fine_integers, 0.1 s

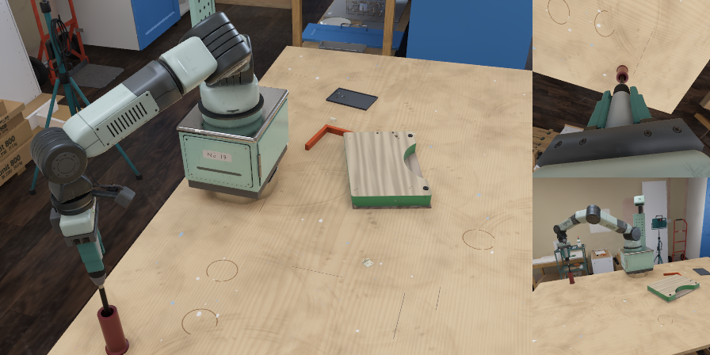R -35 -598 1010, 4 3 -100, 50 -87 0, 32. Camera 557 -1236 1749, -30 76 -58, 94 34 -5
-3472,-59754,101009,-30214,-8007,-715,3180

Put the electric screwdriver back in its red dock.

-3575,-59751,98409,-30227,-8013,-700,13
